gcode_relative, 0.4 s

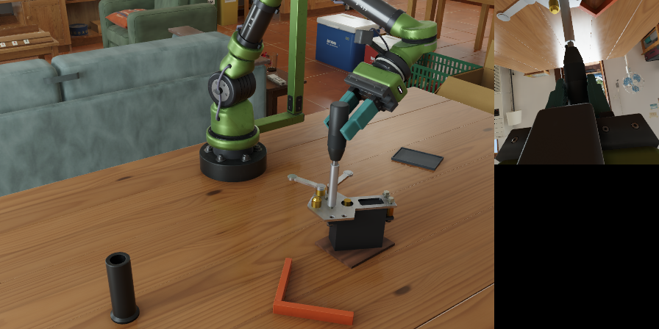R 409 -30 264, 0 -79 -61, 100 0 0, 33. Camera 1062 -653 647, -74 49 -46, 55 84 0

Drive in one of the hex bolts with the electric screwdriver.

G91 G1 X0.2 Y0.1 Z-0.7 A0.0 B0.0 C0.0 S23.2
